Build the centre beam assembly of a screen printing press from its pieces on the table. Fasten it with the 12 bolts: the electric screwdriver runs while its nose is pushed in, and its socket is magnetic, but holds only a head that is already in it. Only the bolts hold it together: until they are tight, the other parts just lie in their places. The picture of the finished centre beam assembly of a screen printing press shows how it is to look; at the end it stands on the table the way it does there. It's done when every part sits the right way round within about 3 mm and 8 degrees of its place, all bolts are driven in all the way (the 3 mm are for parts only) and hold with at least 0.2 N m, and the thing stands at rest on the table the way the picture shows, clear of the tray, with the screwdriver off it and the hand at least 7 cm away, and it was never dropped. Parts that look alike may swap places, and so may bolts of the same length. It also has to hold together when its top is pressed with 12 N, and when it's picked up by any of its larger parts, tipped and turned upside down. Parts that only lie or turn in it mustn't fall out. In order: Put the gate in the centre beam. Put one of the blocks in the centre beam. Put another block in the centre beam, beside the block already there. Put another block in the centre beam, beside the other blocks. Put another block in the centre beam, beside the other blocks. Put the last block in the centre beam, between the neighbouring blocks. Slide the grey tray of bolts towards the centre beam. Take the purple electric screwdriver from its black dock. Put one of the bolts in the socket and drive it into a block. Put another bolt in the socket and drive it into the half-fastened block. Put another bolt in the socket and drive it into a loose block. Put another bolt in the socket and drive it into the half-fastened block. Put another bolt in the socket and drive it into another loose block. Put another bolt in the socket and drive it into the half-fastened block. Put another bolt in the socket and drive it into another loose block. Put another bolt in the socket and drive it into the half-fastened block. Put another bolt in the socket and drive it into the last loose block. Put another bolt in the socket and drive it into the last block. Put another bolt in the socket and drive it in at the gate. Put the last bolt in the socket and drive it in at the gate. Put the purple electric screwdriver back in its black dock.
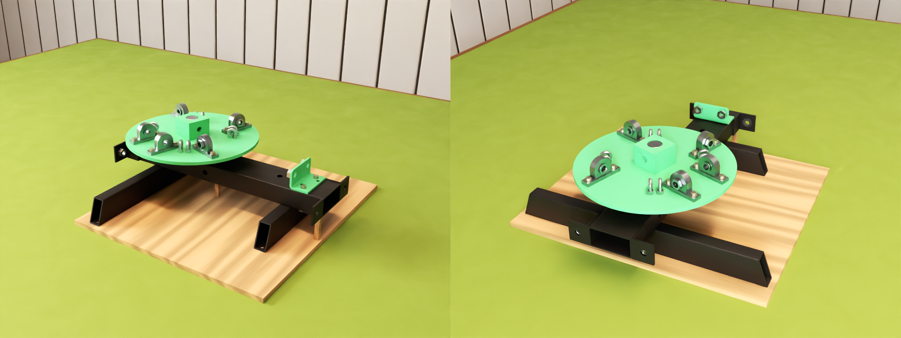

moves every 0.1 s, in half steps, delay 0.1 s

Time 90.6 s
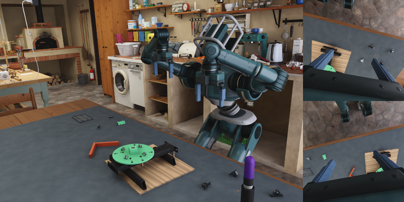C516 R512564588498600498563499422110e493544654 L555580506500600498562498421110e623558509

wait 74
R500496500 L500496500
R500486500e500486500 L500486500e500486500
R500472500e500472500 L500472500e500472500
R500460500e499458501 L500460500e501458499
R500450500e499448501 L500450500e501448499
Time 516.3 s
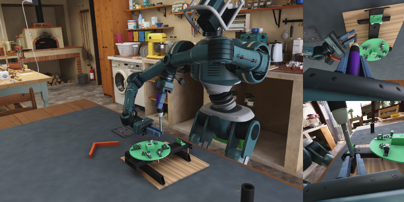C516 R503624534579522443441500419017e471578632 L502590534467594490525498403029e557523475

R477496519499500507500 L492476482
R463492531498496517500 L484472464
R454490545497494527500 L476472446
R446490553496490540500 L468480428e533496473
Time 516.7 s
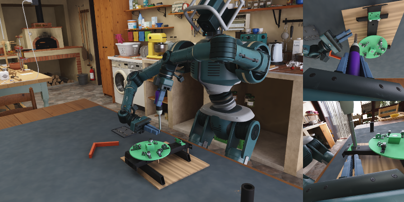C516 R498623538578527443442496419007e471575635 L500586530467594490525498403029e559521473

R443492559495486550500 L464494421499500501500
R440496562495482555500 L466508428
R436498567497480557500 L472520442
R437502569498476555500e503450538 L484522464
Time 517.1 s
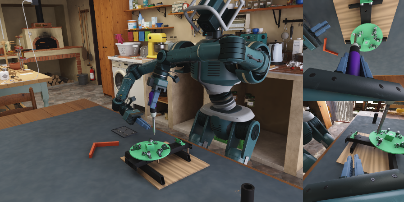C516 R487621550570550449455475414007e470565645 L493584515467594489525498403029e565522468

R435504571501474555500 L492518482
R435508571502470554500 L497512492
R432508571504468552500 L499508499
R431508570505466551500
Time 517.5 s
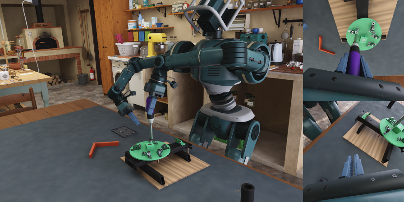C516 R473621564553575460484463409007e471556652 L491588509467594489525498403029e566526467

R431510570509466549500
R432516571511464548500
R435524568513462545500
R438532565515460543500
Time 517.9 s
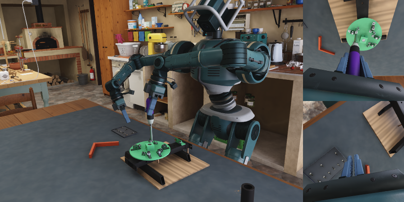C516 R460623579531592475520468407007e474552658 L491589509467594489525497403029e565526467

R440540562519460542500
R453546552517466535500
R464550540515472528500
R476550527512480519500
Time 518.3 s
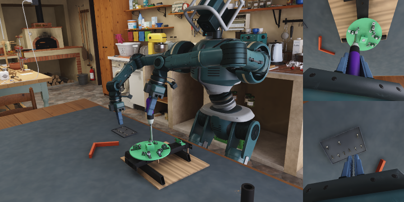C516 R449631591507599492552489415007e475552659 L491589509467594489525498403029e565526467

R485542516506488511500
R493532507503494506500
R497522503e495500493
R499512499
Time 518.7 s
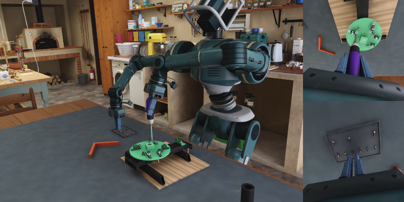C516 R445640596498600498561499421007e474554658 L491589509467594489525497403029e565526467

hold
hold
hold
hold
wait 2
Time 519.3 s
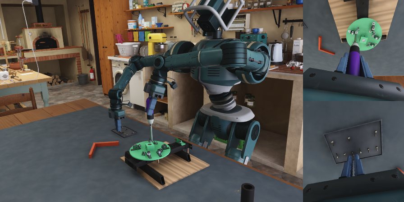C516 R445642595498600498561500421007e473554657 L491589509467594489525498403029e565526467

hold
hold
hold
hold
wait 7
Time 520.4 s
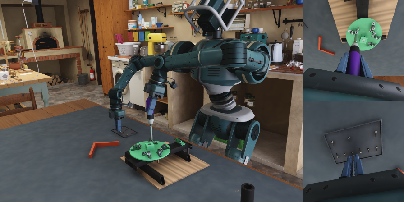C516 R445642595498600498561500421007e473554657 L491589509467594489525498403029e565526467

hold
hold
hold
hold
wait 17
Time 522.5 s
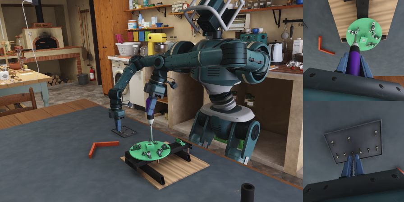C516 R445642595498600498561500421007e473554657 L491589509467594489525498403029e565526467

hold
hold
hold
hold
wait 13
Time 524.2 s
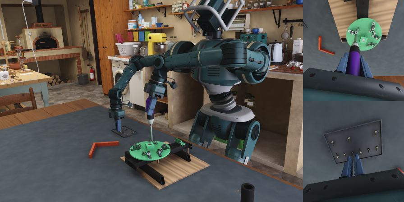C516 R445642595498600498561500421007e473554657 L491589509467594489525498403029e565526467

hold
hold
hold
hold
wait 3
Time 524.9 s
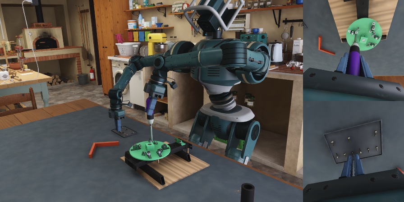C516 R445642595498600498561500421007e473554657 L491589509467594489525498403029e565526467

hold
hold
hold
hold
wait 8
